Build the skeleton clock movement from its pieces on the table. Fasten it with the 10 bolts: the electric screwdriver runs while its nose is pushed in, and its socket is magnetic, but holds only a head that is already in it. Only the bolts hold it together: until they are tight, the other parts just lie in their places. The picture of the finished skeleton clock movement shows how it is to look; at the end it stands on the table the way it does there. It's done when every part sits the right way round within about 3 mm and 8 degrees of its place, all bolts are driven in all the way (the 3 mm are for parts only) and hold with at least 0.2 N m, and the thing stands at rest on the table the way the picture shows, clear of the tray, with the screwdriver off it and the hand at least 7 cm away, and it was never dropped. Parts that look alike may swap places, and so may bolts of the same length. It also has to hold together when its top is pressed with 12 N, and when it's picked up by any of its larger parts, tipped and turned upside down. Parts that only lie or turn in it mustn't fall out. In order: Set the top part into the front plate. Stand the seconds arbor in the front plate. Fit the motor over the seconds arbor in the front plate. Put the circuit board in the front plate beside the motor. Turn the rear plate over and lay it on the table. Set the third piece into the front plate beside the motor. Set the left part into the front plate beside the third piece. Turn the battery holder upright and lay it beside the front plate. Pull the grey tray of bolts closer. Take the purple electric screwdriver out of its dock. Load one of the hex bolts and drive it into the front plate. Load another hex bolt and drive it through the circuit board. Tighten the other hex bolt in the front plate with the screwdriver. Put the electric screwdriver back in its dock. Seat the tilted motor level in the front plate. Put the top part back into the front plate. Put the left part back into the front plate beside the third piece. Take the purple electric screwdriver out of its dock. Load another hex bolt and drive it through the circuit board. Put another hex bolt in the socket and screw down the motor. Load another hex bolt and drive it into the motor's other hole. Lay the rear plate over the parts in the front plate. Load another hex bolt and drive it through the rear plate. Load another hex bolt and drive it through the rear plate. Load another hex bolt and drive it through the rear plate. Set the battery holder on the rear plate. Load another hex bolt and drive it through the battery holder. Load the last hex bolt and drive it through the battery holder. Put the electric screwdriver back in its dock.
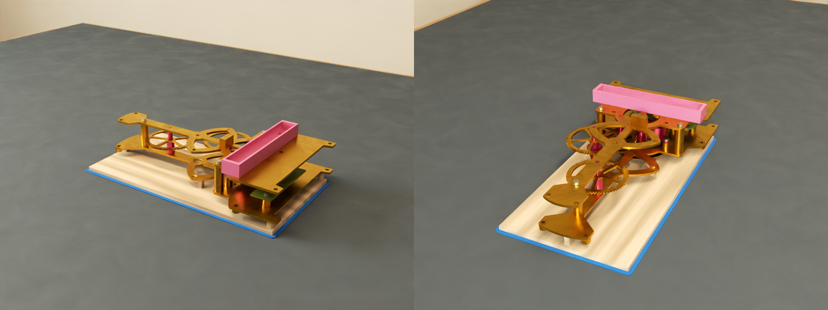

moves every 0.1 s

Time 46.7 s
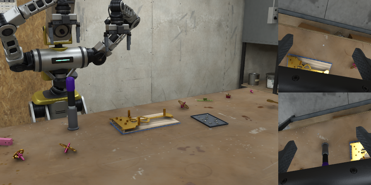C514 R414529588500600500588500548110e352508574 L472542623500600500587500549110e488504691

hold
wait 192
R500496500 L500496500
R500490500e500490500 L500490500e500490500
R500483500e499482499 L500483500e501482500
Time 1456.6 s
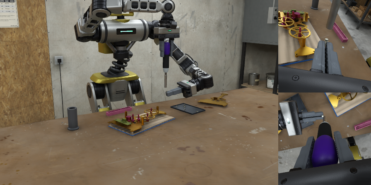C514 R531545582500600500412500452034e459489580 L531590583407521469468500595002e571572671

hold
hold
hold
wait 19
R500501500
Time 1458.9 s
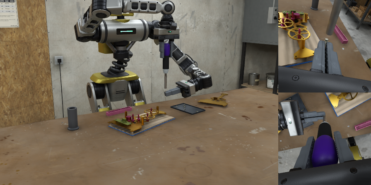C514 R531546582500600500412500452034e459489580 L531590582407521469468500595002e570572671

R500505499
R500509499
R500510499 L500499500
R500509500
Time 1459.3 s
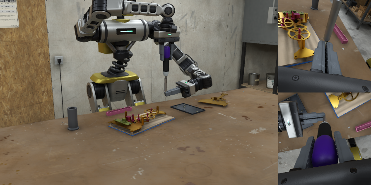C514 R531549582500600501412500452034e459491580 L531590582408522469468500595002e570572671

R500508500
R500508500 L500497500498500504500
L499497500497500509500
R501504500 L498496499495500513500
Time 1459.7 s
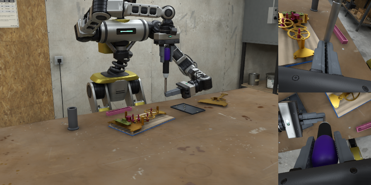C514 R531551582500600501412500452034e459492579 L531590582407516468468499595003e569573670

R502504500 L498496499495500514500
R501503501 L498497499496500512500
R499503502
R498502502 L499497500499500502508
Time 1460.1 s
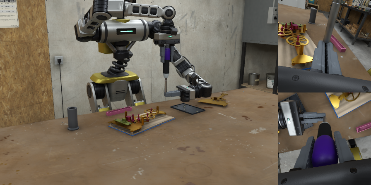C514 R532551582500600500412500452034e459491580 L530590582405501468468500595003e565575668

R497502501
R497503499
R498503497
R500503497
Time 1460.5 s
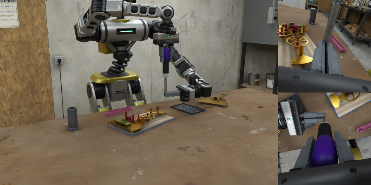C514 R531551582501600501412501452034e458491579 L530590582405501468468500595003e565575668

R502503498
hold
R500504500 L500498500
R499501501
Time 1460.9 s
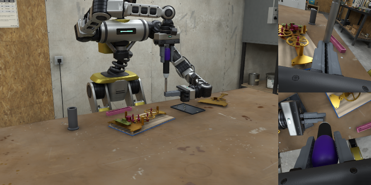C514 R531551581500600501412501452034e459492579 L530590582405500468468499595003e565575668

R499496500
R499495500
R499497501
hold
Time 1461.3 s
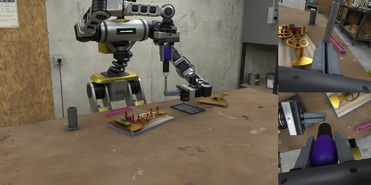C514 R531549582500600500412501452034e459491580 L530589582405500468468500595002e565575668

L500501501500499500508
R499499500
L500501500500500500500
R499499500500500501500 L500501500500500500508
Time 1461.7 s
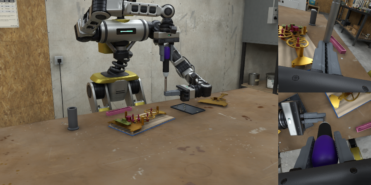C514 R531549582501600500412501452034e458491579 L530589582406500467467500594002e565575669

hold
hold
hold
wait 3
L501501500500500500518
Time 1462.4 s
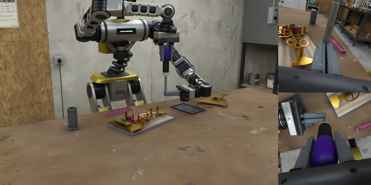C514 R531550582500600500412501452034e458491579 L530589582405500467467500595002e565575669

hold
R500498500
hold
hold
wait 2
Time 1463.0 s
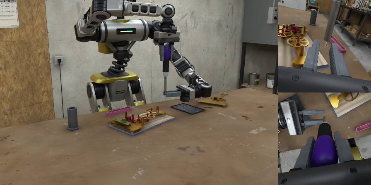C514 R531549582500600500412500452034e459491580 L530589582406500467467500594020e565575669

hold
hold
hold
hold
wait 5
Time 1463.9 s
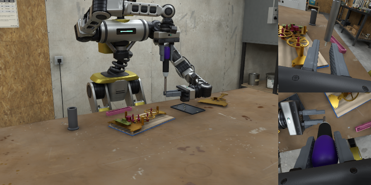C514 R531549582500600500412500452034e459491580 L530589582405500467467500595020e565575669

hold
hold
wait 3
R499497499 L503500501501500499497
R495490494 L514501506503500498500
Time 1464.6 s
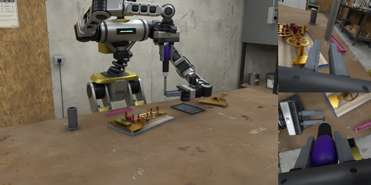C514 R531549581500600500412500452034e459491580 L531589582406500467467500594017e565575669

R490485488 L524502510507498495497
R482490479 L523506512517495488500
R476499472 L516509513525493482497
R472504467 L512509514529492479500
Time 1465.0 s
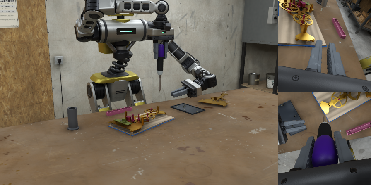C514 R522546571500600500412500452034e452490577 L540592588411529464458481589011e574571677

R471505466 L512509515529491479500
R471506466 L512509516529490479500
R472507466 L513508517528489479500e517477503
R472507466 L514507516526486478500
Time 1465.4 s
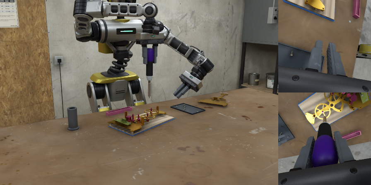C514 R511549558500600501412500452034e441493572 L545595594429564471439465571011e584560682

R472506466 L515507516523483477503
R471507466e480505495 L516506515520481476500
R471508466 L516505515519480475500
R473508468 L516504515518479475497
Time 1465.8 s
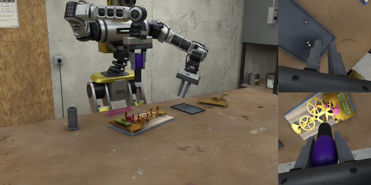C514 R497553541500600501412500452034e432496569 L552598601469594483410477536014e588552681

R477509471 L515504514517480477500
R482512478 L514505513514483480497
R487514485 L511506511511486484500
R493514493 L506510508507492490500
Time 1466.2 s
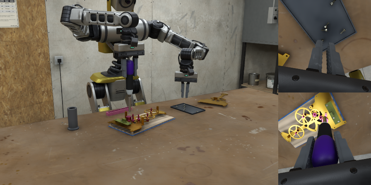C514 R490559532500600501412500452034e428500568 L558601606498600498401498511009e588550674

R497512498 L501513504503497496500
R499507500 L500510502501499499500
hold
hold
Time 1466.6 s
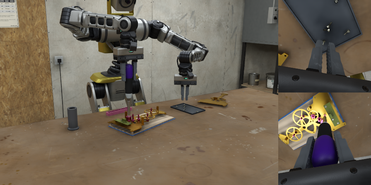C514 R490562532500600500412500452034e427501568 L558604607500600500400500509009e587551673

hold
hold
hold
hold
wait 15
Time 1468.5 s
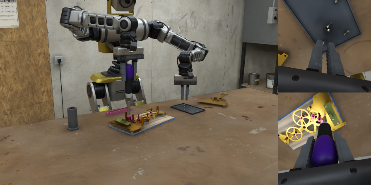C514 R490562532500600500412500452034e427501568 L558604607500600500400500509009e587551673

hold
hold
hold
hold
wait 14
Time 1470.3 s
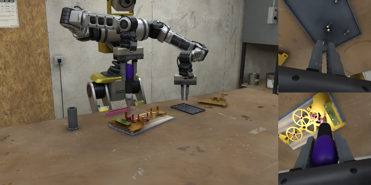C514 R490562532500600500412500452034e427501568 L558604607500600500400500509009e587551673

hold
hold
R500500500 L500501500
R500502500 L500508499500501500500
R500505500 L500515499
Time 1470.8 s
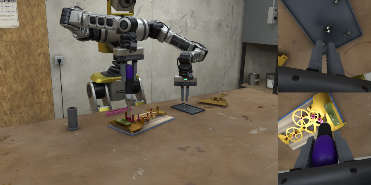C514 R490562532500600500412500452034e427502568 L558607607500600500400500510009e587551673

R500506499 L500516499500501500500
R500505499 L500513500
R500503500 L501510500
R500502500 L501507500
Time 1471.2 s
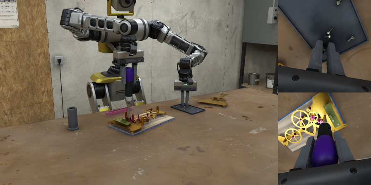C514 R490565532500600500412500452034e427503567 L558611607500600500401500511009e586553673

R500501500
R500502500 L500501500500500500497
R500502501
R500502501
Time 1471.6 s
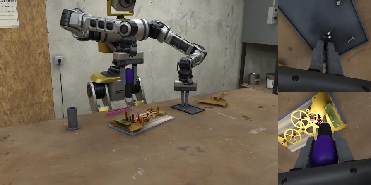C514 R490566532500600500412500452034e427503567 L558612607500600500401500511006e586554673

R500501500
hold
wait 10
R500500500
R500501500
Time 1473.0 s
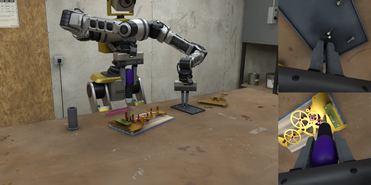C514 R490567532500600500412500452034e427504567 L558612607500600500401500511006e586554673

R500501500
R501501500
hold
hold
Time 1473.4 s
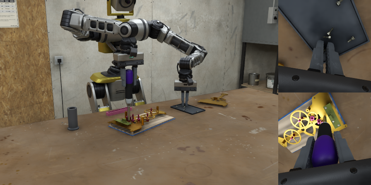C514 R490567532499600501412500452034e428504567 L558612607500600500401500511006e586554673

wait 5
R500500500
R500498500
R500496500
hold
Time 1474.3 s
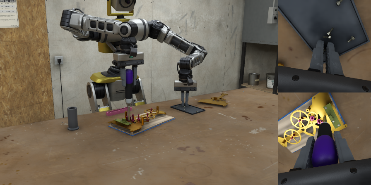C514 R490567532500600500412500452034e427504567 L558612607500600500401500511006e586554673

hold
R500500500
R500502500
R501503500
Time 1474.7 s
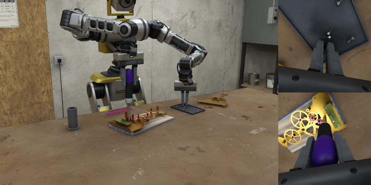C514 R490567532500600500412500452034e427504567 L558612607500600500401500511006e586554673

hold
R501501500
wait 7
R500502500
R500504500
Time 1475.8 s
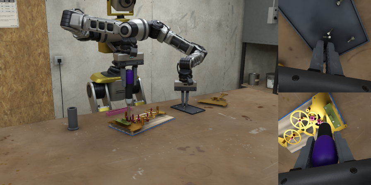C514 R490567532499600500412500452034e428504567 L558612607500600500401500511006e586554673

R500505500
hold
R500504499
R500505499
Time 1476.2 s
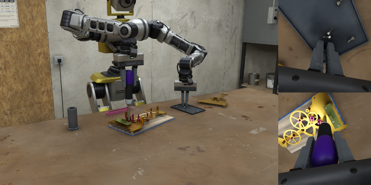C514 R490568532499600500412500452034e428504567 L558612607500600500401500511006e586554673

R500505500
hold
hold
hold
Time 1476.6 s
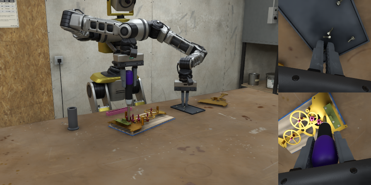C514 R490568532499600500412500452034e428504567 L558612607500600500401500511006e586554673

R500505500
hold
hold
R501504499
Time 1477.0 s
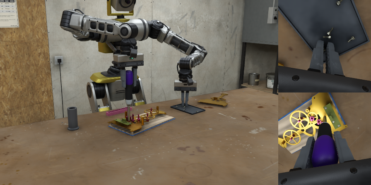C514 R490568532499600500412500452034e428504567 L558612607500600500401500511006e586554673

hold
hold
hold
R500504500
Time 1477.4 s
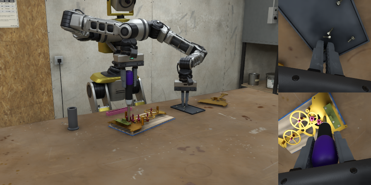C514 R490568532499600500412499452034e428504567 L558612607500600500401500511006e586554673

hold
hold
hold
hold
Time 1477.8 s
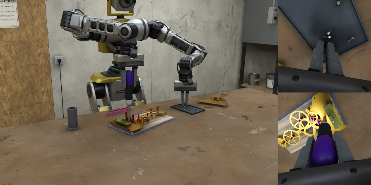C514 R490568532499600500412499452034e428504567 L558612607500600500401500511006e586554673

hold
hold
hold
hold
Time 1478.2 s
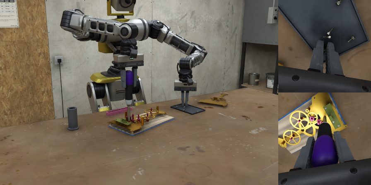C514 R490568532499600500412500452034e428504567 L558612607500600500401500511006e586554673

L500499499500501501500
L497489497497504504500
L494478493494508508500
L488478488489515516500
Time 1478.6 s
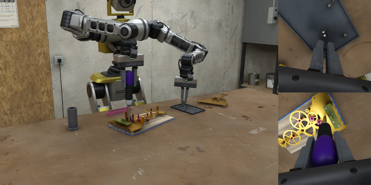C514 R490568532499600500412500452034e428505567 L557607605494600495402495517006e587552675

R501504500 L483484484485521522500
L481488482483524525500
L481487480482524525500
L481485480480522524500
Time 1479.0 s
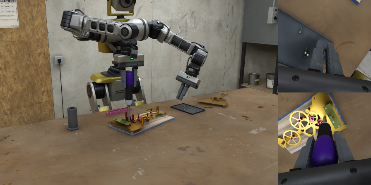C514 R490569532499600500412499452034e428505567 L548600597452585480423470556006e587553679

L481484482477521523500
R500504500 L483484483474518522500
L484483483471516522500
L485483483470514521500e481526495
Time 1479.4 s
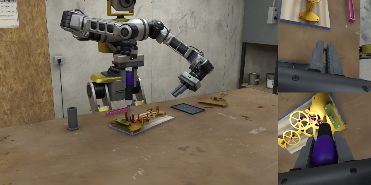C514 R490569532499600500413499452034e428505567 L541592589421553468451478584006e583560679

L485483484471513520500
R500503499 L483484487475511517500
L481486488480508513500
L481491491489505507500
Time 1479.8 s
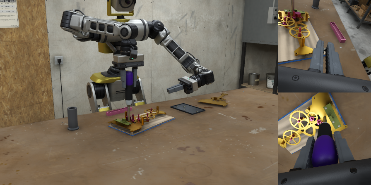C514 R490569532499600501412500452034e428505567 L533586584408522468467499594006e574569673

R500504500 L484495493496502502500
L491498496
R501504500e500498500 L497500498
hold
